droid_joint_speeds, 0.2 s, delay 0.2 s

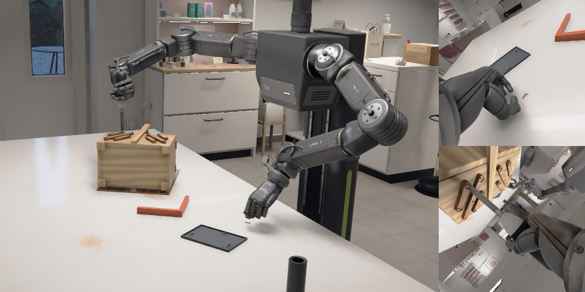R joints 98 63 -118 81 4 57 -17, 584 -250 292, 78 60 -17, -62 77 -16, 0, tips 13 38 102, 17 47 104, 5 28 97, -11 39 103, -24 40 91. L joints 37 71 -95 131 -7 -64 120, 346 241 22, 9 -21 -97, -93 -37 0, 3, tips 15 -28 91, 15 -51 91, 5 -37 62, -8 -34 55, -18 -33 50. Torso joints 741. Base. Camera 1152 1484 622, -47 -84 -26, -88 48 4

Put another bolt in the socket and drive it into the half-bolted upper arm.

[0.00, 0.00, 0.00, 0.00, 0.00, 0.00, 0.00, 1.00, 0.000, 0.000, 0.000, 0.000, 0.000, 0.000, 0.000, 0.000, 0.000, 0.000, 0.000, 0.000, 0.000, 0.000, 0.000, 0.00, -0.06, 0.00, -0.04, -0.01, 0.01, -0.03, 0.96, 0.000, 0.000, 0.000, 0.000, 0.000, 0.000, 0.000, 0.000, 0.000, 0.000, 0.000, 0.000, 0.000, 0.000, 0.000, 0.000, 0.000, 0.000, 0.00]
